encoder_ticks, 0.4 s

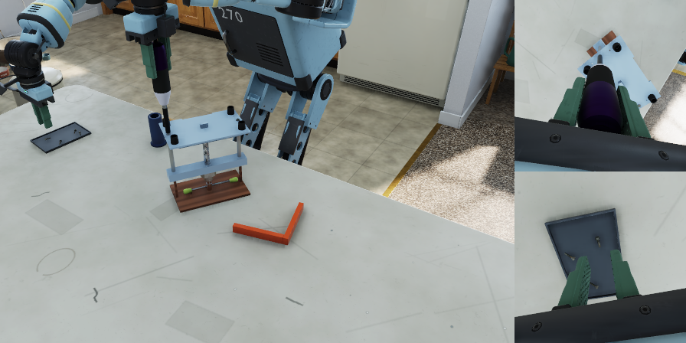R joints 115 25 -125 50 -65 65 18, 644 -310 60, -1 0 -100, 0 -100 0, 26. L joints 130 29 -89 72 101 -102 -34, 585 198 350, 0 -1 -100, -98 -20 0, 37. Torso joints 429. Base. Camera 1160 980 762, -61 -54 -58, -66 75 -1
3353,2338,625,2612,1305,2785,2251,26,3525,2378,1036,2871,3192,886,1659,37,429,0,0,2048

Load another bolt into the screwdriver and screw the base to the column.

3353,2337,626,2610,1305,2786,2251,26,3521,2380,1035,2873,3192,889,1659,1,429,0,0,2048
